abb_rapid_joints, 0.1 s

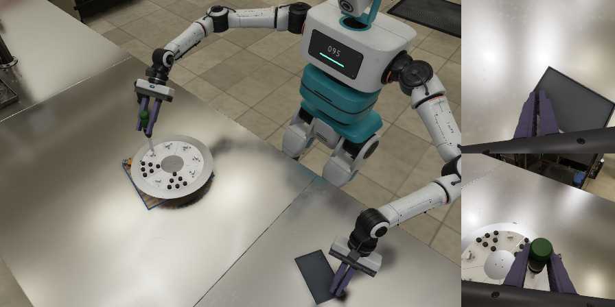R joints 82 50 -87 66 -81 42 -18, 718 -319 182, 63 33 -70, 46 -89 0, 30. L joints 47 62 -59 84 -124 62 43, 559 466 19, 38 13 -91, 33 -94 0, 6. Torso joints 350. Base. Camera 1029 515 1025, -43 -49 -76, -77 64 1
T_ROB_R: MoveAbsJ [82.2,50.0,-86.5,65.8,-80.9,41.5,-17.9], vmax, fine, tool0;
T_ROB_R: g_MoveTo 30.0;
T_ROB_L: MoveAbsJ [47.3,62.0,-59.3,84.2,-124.2,61.8,43.0], vmax, fine, tool0;
T_ROB_L: g_MoveTo 6.2;
Set_torso [349.5];
Set_base [0.0,0.0,0.0];

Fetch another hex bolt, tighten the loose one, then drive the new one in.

T_ROB_R: MoveAbsJ [81.8,49.7,-86.6,65.4,-80.7,41.2,-18.3], vmax, fine, tool0;
T_ROB_R: g_MoveTo 0.3;
T_ROB_L: MoveAbsJ [47.4,61.8,-59.4,83.9,-124.1,61.8,42.9], vmax, fine, tool0;
T_ROB_L: g_MoveTo 0.0;
Set_base [0.0,0.1,0.0];
